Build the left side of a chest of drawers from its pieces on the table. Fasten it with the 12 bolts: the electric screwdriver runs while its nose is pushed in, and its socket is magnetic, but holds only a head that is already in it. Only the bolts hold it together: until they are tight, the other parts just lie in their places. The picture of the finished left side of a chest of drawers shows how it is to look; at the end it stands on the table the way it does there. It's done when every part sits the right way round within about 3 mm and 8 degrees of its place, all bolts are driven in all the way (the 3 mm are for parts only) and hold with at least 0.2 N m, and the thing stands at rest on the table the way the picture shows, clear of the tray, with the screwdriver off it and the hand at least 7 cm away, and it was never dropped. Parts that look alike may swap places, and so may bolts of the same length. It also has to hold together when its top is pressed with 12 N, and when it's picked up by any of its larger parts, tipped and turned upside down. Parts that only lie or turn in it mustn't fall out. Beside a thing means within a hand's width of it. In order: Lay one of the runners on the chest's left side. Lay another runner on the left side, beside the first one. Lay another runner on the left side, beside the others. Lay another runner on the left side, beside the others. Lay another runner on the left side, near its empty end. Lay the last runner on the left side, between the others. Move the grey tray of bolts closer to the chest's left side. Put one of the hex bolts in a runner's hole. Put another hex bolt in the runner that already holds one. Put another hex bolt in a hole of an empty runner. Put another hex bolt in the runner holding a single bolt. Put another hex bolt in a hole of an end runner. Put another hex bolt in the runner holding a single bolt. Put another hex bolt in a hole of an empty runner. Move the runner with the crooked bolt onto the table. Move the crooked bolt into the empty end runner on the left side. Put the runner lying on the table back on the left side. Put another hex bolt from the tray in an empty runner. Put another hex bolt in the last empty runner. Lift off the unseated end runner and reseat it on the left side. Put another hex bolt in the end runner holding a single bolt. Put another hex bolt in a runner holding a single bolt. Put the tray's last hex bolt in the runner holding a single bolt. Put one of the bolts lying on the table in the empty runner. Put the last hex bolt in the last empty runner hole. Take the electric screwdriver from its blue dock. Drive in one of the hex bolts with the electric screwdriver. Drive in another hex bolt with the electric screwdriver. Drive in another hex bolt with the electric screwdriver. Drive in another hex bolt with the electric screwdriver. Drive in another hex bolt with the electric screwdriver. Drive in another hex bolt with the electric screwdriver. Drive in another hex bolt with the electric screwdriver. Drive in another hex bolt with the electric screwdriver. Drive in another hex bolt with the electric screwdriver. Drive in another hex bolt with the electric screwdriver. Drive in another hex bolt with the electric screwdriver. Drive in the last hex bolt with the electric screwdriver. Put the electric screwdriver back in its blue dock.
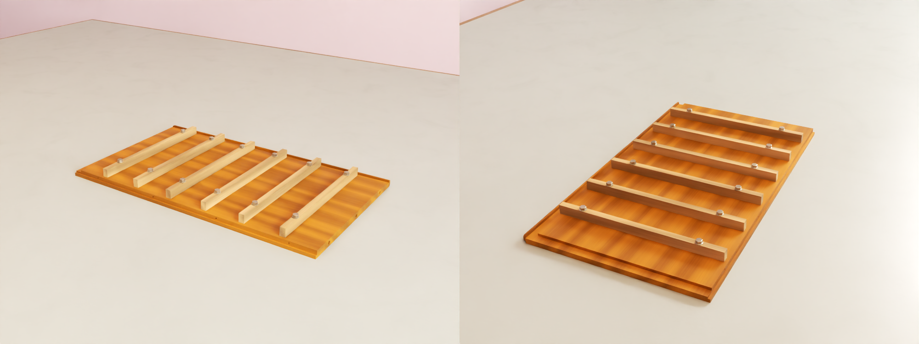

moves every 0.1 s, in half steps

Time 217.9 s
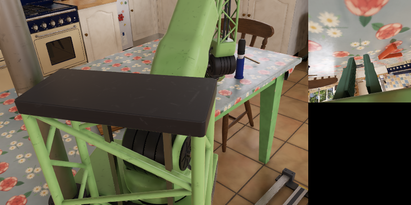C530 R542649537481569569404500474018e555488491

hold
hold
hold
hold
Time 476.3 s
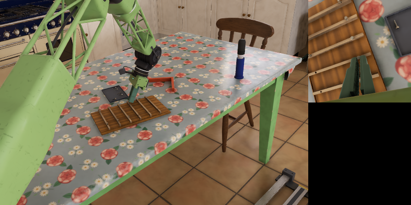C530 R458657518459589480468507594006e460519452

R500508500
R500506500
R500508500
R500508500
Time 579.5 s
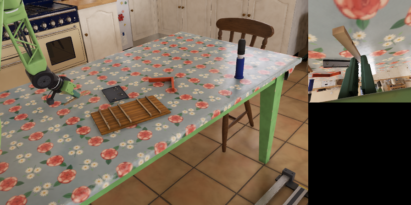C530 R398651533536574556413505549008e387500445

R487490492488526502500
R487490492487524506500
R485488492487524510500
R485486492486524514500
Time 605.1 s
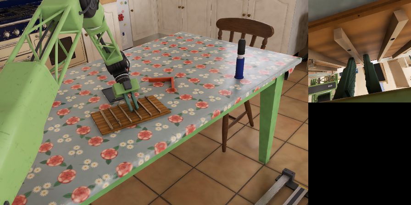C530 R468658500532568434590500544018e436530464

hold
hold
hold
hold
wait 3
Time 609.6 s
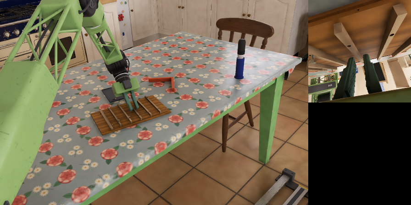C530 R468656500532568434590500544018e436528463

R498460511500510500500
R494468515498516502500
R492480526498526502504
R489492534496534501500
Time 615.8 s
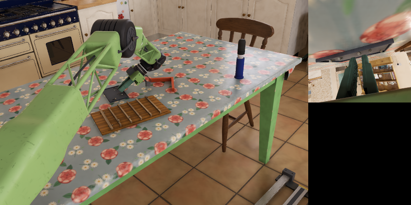C530 R441656549422556473533500406012e461565470

R495510497
R498508498
R498508498
R498506498
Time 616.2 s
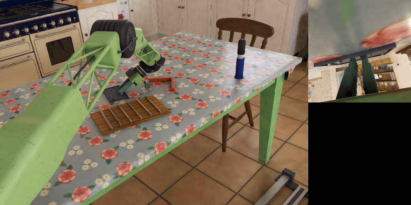C530 R440659549422556473533500406012e461565470

R500502498
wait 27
R500502500500500500488
hold
hold
hold
hold
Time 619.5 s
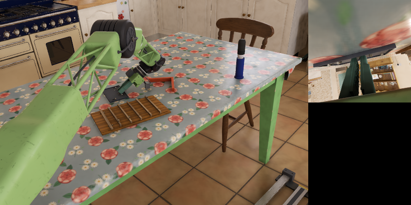C530 R440659549422556473533500406007e461565470

hold
hold
hold
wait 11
R500500500
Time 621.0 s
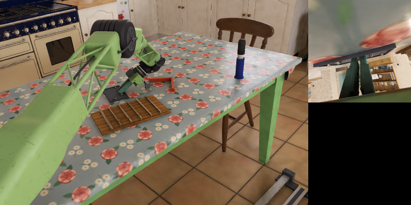C530 R440659549422556473533500406006e461565470

R500494500
R500484500
R500472498500502498500
R502464498
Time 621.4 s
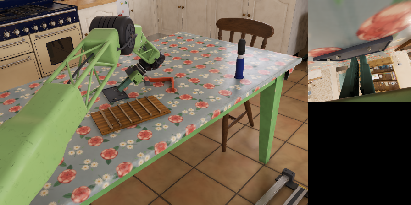C530 R440656549422556473533500405006e461562470

R505464493501502494500
R509470491504502487500
R514476486509504478500
R519488481510504472500
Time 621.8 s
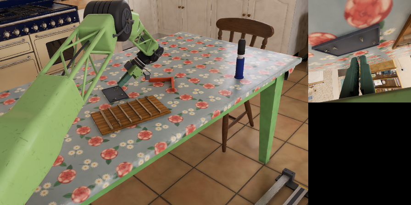C530 R442649546427564477531500405006e460550466

R523496478511506468500
R523498478512508464500
R525498478512508464500
R525498478512506464500
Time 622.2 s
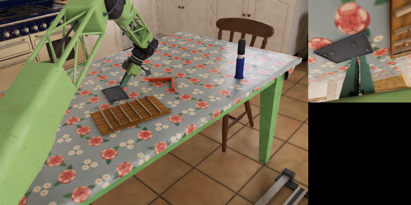C530 R448649541446583488525502403006e456531460

R525500478510506464500
R523498478512508464500
R525500478512508464500
R525500476512506464500
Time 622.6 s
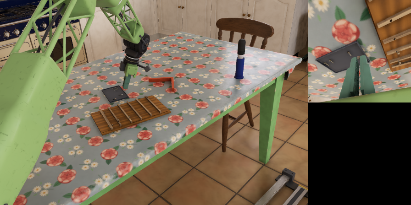C530 R452649537465594497521504402006e451516453

R525500480512506464500
R525498482510508464500
R525500480510508464500
R525500478512508464500
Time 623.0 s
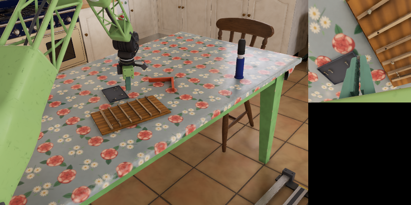C530 R458649533490599506517508402006e445506448

R525500478512508464500
R525500478511508466500
R522500482509506470500
R522498482508506474500
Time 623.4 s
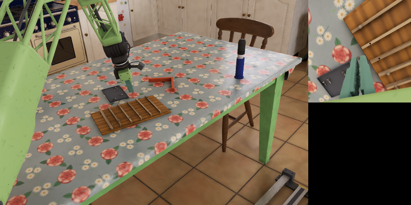C530 R463649528517597516515513402006e439500445

R520498485508506474500
R518502485506506477500
R518502485506504477500
R520506485506504477500
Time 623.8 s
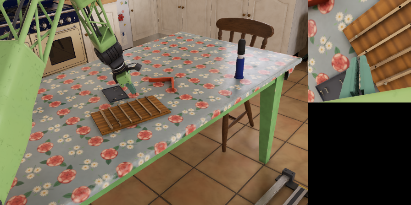C530 R467649524534592520514516402006e435498444

R514512486507504481500
R509518491506504485500
R505522495503502491500
R504520499
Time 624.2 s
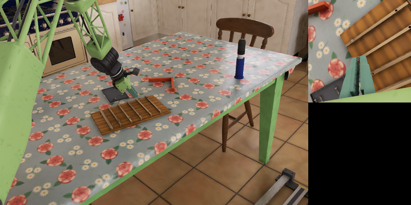C530 R469653523542588522513518403006e433500446

R502514500
R500508500
R500504500
R500504500
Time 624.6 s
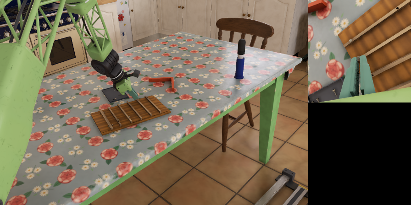C530 R469655523542588522513518403006e433502447

hold
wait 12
R500502500
R500506500
R500510500
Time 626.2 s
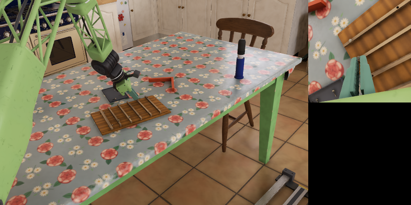C530 R469655523542588522513518403006e433502448

R500510500
R500508500
R500506500
hold
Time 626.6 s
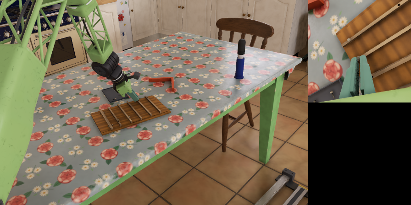C530 R469657523542588522513518403006e433503449

R500502500
R498504500
hold
R498504500
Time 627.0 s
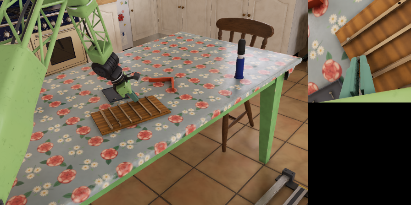C530 R469658523542588522513518403006e433504449

R500504500
hold
R500504500
hold
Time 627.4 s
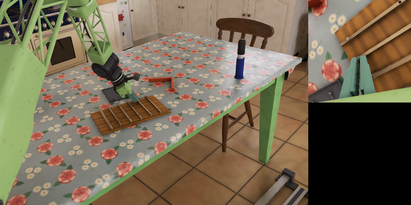C530 R469658523542588522513518403006e433504449

R500506500
R500506500500500500500
hold
hold
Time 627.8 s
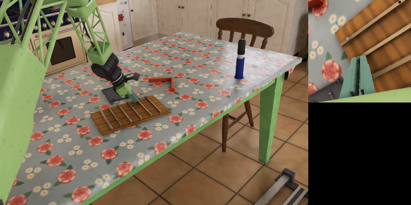C530 R469658523543587522513518403006e433504449

R500508500
hold
hold
hold
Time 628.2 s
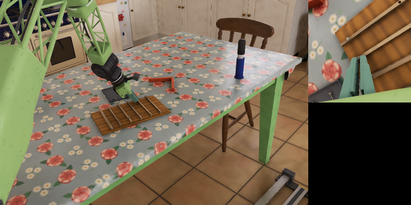C530 R469658523543587522513518403006e433504449

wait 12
R500506500
R500504500
R502504500
hold
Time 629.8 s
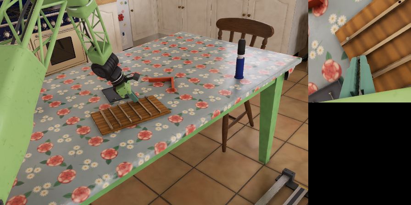C530 R469658523543588522513518403006e433504449

hold
hold
hold
hold
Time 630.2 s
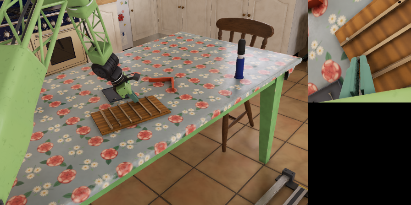C530 R469658523543588522513518403006e433504449

hold
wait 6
R500500500
R500498500
hold
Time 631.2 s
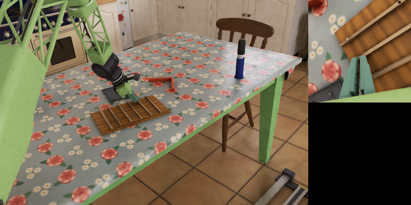C530 R469658523542588522513518403006e433504449

R500498500
hold
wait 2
R500500500500500500514
R500500500500500500506
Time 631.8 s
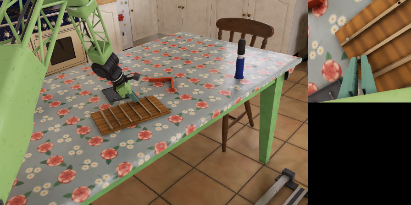C530 R469658523542588522513518403014e433504449

hold
hold
hold
hold
